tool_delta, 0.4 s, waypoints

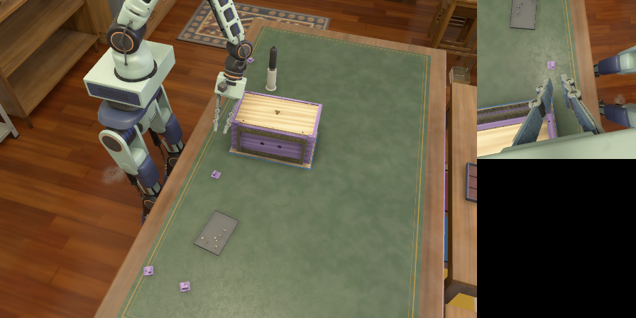R -65 1055 1019, -23 90 -37, -97 -17 18, 20. Base. Camera 2000, 0 77 64, 100 1 0

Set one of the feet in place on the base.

R531503612511459523500 B500500500
